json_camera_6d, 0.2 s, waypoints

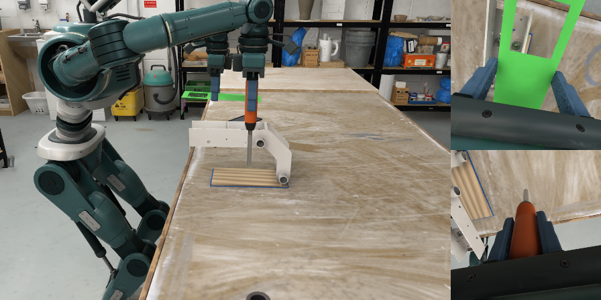R 61 -109 892, -1 92 40, -4 40 -92, 29. L -30 -172 1162, -5 92 39, 5 -39 92, 73. Base. Camera 560, 0 -92 -39
{"right": {"position": [0.061, -0.109, 0.892], "rotation": [0.999, 0.025, -0.031, -0.038, 0.401, -0.915], "gripper": 0.029}, "left": {"position": [-0.030, -0.172, 1.162], "rotation": [-0.998, -0.059, 0.025, 0.046, -0.390, 0.920], "gripper": 0.073}, "base": [0.000, 0.000, 0.000]}

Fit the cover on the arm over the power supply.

{"right": {"position": [0.060, -0.110, 0.892], "rotation": [0.999, 0.016, -0.033, -0.037, 0.400, -0.916], "gripper": 0.000}, "left": {"position": [-0.032, -0.118, 1.142], "rotation": [-0.998, -0.057, 0.028, 0.048, -0.383, 0.922], "gripper": 0.063}, "base": [0.000, 0.000, 0.000]}
